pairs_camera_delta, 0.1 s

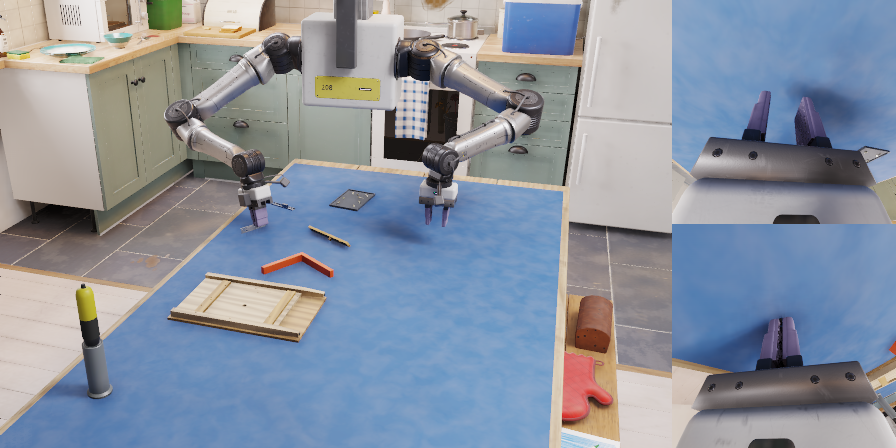R -220 -8 2121, 18 96 20, 63 5 -77, 3. L 275 -12 1981, 0 92 40, -95 -13 28, 33. Base. Camera 877, 0 -91 -41

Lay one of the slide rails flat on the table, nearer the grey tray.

R: position x=+0 y=-3 z=-1 grip=-3 | L: position x=+0 y=+0 z=+0 | base forward=+0 left=+0 turn_left=+0.0
